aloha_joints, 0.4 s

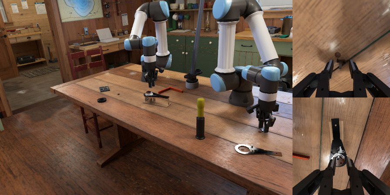R joints 33 11 109 119 90 -67, 421 -21 149, 0 0 -100, 98 17 0, 27. L joints -64 1 144 145 90 -104, 326 657 26, 0 0 -100, -64 -77 0, 40. Camera 1416 995 641, -63 -68 -38, -71 70 -8
[-1.110, 0.010, 2.521, 2.527, 1.575, -1.807, 0.47, 0.582, 0.185, 1.898, 2.085, 1.568, -1.163, 0.32]

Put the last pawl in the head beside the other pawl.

[-1.110, 0.009, 2.521, 2.526, 1.574, -1.807, 0.31, 0.582, 0.184, 1.898, 2.085, 1.568, -1.163, 0.32]
